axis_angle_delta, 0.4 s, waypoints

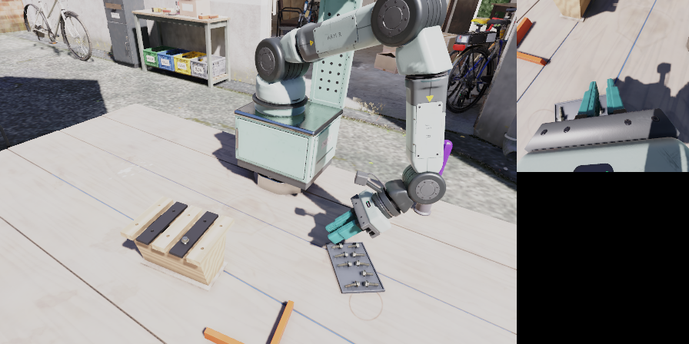R 230 262 67, 36 -63 -69, -82 -56 9, 18. Camera 817 419 596, -71 -45 -53, -55 84 2

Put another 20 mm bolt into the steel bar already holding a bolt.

position: -2.7 1.6 -2.9; rotation: -0.78 -0.49 0.40 6.4
